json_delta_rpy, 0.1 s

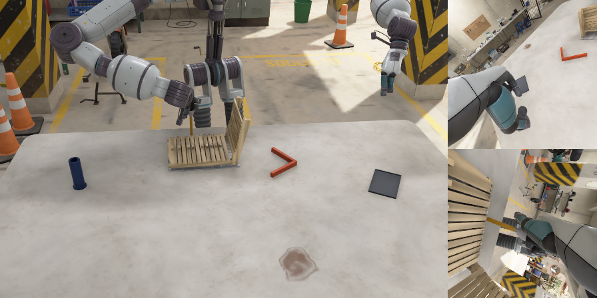R 261 -194 154, -12 87 -47, -95 -24 -20, 0, tips 85 117 98, 31 57 101, 6 48 86. L 603 418 233, 0 0 -100, -71 71 0, 16, tips 24 -33 133, 26 -84 135, 9 -55 93. Base. Camera 1711 -815 966, -75 37 -54, 44 90 0

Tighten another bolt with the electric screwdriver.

{"right": {"position": {"x": -0.7, "y": 0.6, "z": -0.2}}}
